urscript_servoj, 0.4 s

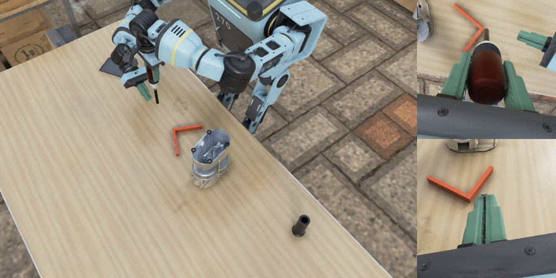R joints 63 38 -63 90 -68 51 -85, 482 -53 156, 0 88 -47, 95 14 26, 2. L joints 118 17 -83 84 100 -101 68, 493 54 390, 0 0 -100, 0 -100 0, 37. Torso joints 480. Base. Camera 878 887 1327, -33 -44 -83, -80 60 0
servoj([1.1043, 0.6589, -1.0968, 1.5720, -1.1861, 0.8818, -1.4786]) # right
rq_move(251) # right
servoj([2.0637, 0.2986, -1.4563, 1.4575, 1.7510, -1.7651, 1.1848]) # left
rq_move(170) # left
set_torso([0.480])
set_base([0.000, 0.000, 0.0000])

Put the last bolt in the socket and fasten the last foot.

servoj([1.0333, 0.4639, -1.0402, 1.4815, -1.0470, 0.7820, -1.3624]) # right
rq_move(255) # right
servoj([2.0647, 0.2980, -1.4559, 1.4585, 1.7506, -1.7653, 1.1860]) # left
rq_move(193) # left
